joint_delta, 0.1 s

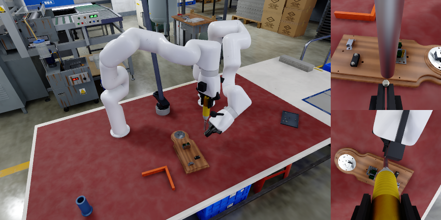R joints 35 12 16 89 -3 80 124, 416 71 313, 0 0 -100, 96 29 0, 34. L joints -9 9 20 144 81 54 -147, 417 98 97, 0 -84 -54, -100 0 0, 2. Camera 1057 -404 858, -74 30 -60, 41 91 -6

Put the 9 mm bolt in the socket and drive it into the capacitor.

R499499499520500480503487 L500500500500500500500498
